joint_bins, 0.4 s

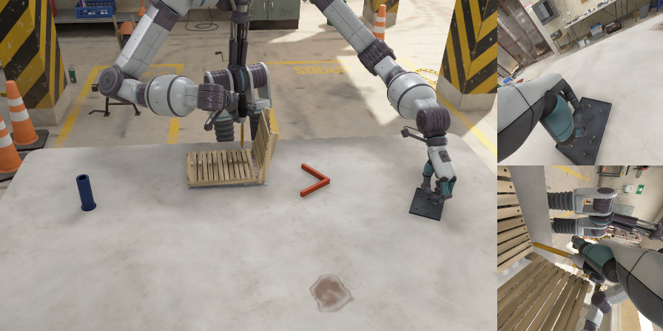R joints 1 40 -13 125 -79 87 27, 332 -95 175, 29 84 -46, -96 27 -11, 0, tips 84 118 98, 32 62 103, 7 52 90. L joints 48 30 -40 65 43 -46 14, 849 264 35, 3 -12 -99, -99 11 -5, 1, tips 25 -43 133, 27 -74 135, 8 -54 93. Torso joints 561. Base. Camera 1711 -815 966, -75 37 -54, 44 90 0

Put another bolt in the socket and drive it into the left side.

128 128 128 128 128 128 128 0 128 128 128 128 128 128 128 128 128 127 126 128 123 128 132 126 2 128 128 128 128 128 128 128 128 128 128 128 128 128
